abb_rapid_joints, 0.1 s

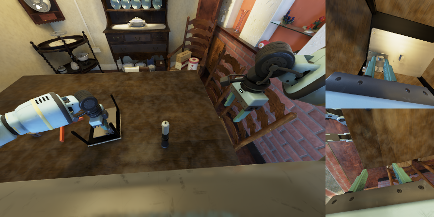R joints 103 64 -77 121 -87 99 -33, 396 -302 293, 0 0 -100, 100 -1 0, 71. L joints 86 51 -88 94 76 -77 -34, 487 303 92, -1 -1 -100, 98 21 -1, 21. Torso joints 477. Base. Camera 141 -5 634, 64 -4 -77, -6 -100 0
T_ROB_R: MoveAbsJ [102.7,64.4,-77.1,121.3,-86.8,98.7,-32.6], vmax, fine, tool0;
T_ROB_R: g_MoveTo 70.8;
T_ROB_L: MoveAbsJ [86.1,50.9,-88.0,93.9,76.3,-76.8,-33.6], vmax, fine, tool0;
T_ROB_L: g_MoveTo 21.2;
Set_torso [477.3];
Set_base [0.0,0.0,0.0];

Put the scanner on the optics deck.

T_ROB_R: MoveAbsJ [102.7,64.4,-77.0,121.4,-86.8,98.7,-32.5], vmax, fine, tool0;
T_ROB_L: MoveAbsJ [86.2,50.9,-88.8,93.9,76.2,-76.1,-33.4], vmax, fine, tool0;
T_ROB_L: g_MoveTo 0.3;
